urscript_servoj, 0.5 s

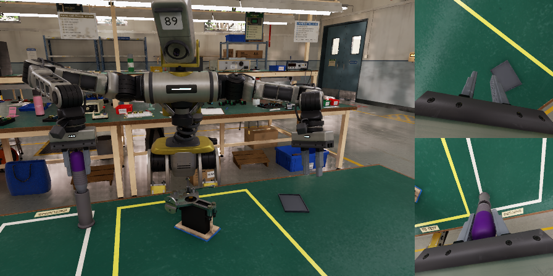R joints 118 60 -122 106 -79 79 31, 430 -301 935, 1 0 -100, 18 -98 0, 36. L joints 67 72 -64 103 -103 84 -28, 462 379 910, 23 2 -97, -82 -53 -20, 30. Torso joints 373. Base. Camera 1174 -16 1234, -95 10 -28, 11 99 -1
servoj([2.0580, 1.0475, -2.1304, 1.8446, -1.3853, 1.3722, 0.5362]) # right
rq_move(172) # right
servoj([1.1621, 1.2563, -1.1227, 1.8036, -1.8053, 1.4591, -0.4928]) # left
rq_move(185) # left
set_torso([0.373])
set_base([0.000, 0.000, 0.0000])

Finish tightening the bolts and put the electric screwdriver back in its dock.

servoj([2.0493, 1.0516, -2.1314, 1.8446, -1.3924, 1.3649, 0.5333]) # right
rq_move(195) # right
set_base([0.000, 0.000, 0.0002])
